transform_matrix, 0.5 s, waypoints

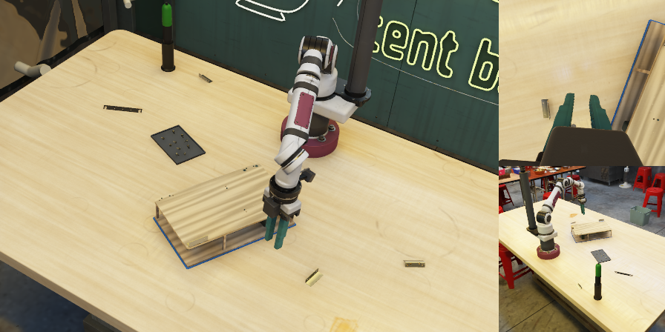R 507 160 121, 7 -4 -100, -31 -95 2, 21. Camera 1498 624 1301, -66 -36 -66, -52 85 5
matrix: 0.948 -0.309 0.070 0.507 -0.307 -0.951 -0.043 0.160 0.080 0.019 -0.997 0.121; gripper: 0.021

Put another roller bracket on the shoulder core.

matrix: 0.983 -0.184 -0.001 0.468 -0.184 -0.983 -0.003 0.255 -0.001 0.003 -1.000 0.056
